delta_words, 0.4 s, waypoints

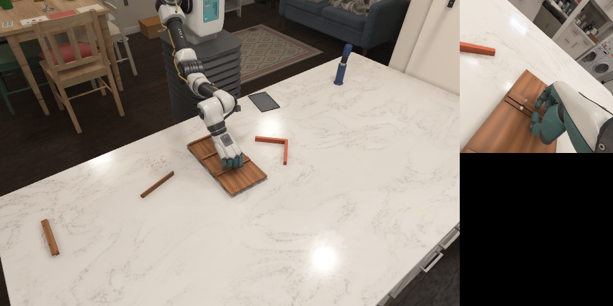R 3 807 825, 2 100 1, 59 -1 -81, 2, tips 18 34 106, 19 57 108, 6 44 66, -10 41 59, -21 41 54. Base. Camera 832, -1 67 74, 100 1 0

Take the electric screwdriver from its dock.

R left 1 up 7 open 5t500497500i499506500m500500507r500499506l500499505 B500500500
